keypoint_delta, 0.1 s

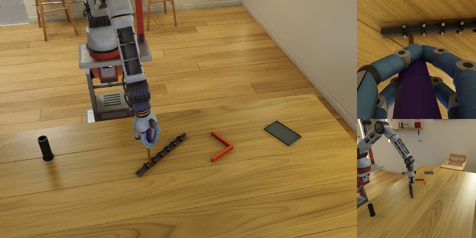R -112 968 1014, 10 99 4, 64 -10 76, 0, tips 22 0 143, 18 9 146, -18 4 143, -18 -6 146. Base. Camera 1125, 0 64 76, 100 -1 0

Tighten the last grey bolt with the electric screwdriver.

R499499499500500500500500500t497520487i500463475m500471480r500534475 B500500500
